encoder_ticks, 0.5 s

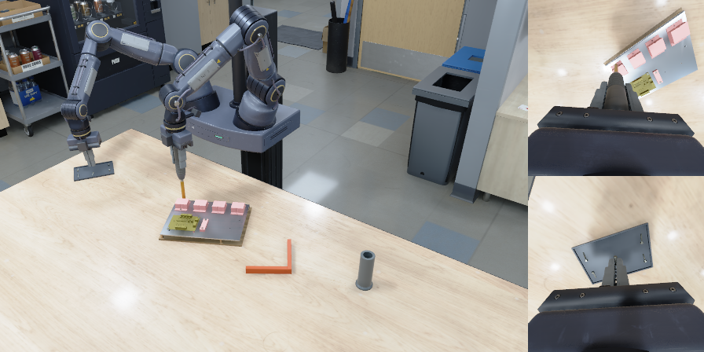R joints 33 55 28 86 -53 53 -23, 510 -302 39, -4 5 -100, -68 73 6, 2. L joints -5 34 6 99 -29 54 18, 478 157 188, 2 -1 -100, 18 98 -1, 31. Torso joints 532. Base. Camera 1390 1195 1007, -67 -51 -54, -60 80 -2
2426,2672,2366,3027,1450,2655,1790,2,1992,2436,2120,3170,1723,2661,2250,31,532,0,0,2048

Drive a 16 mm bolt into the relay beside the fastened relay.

2399,2752,2419,2921,1709,2826,2025,0,1994,2443,2118,3174,1721,2649,2252,0,534,0,0,2048
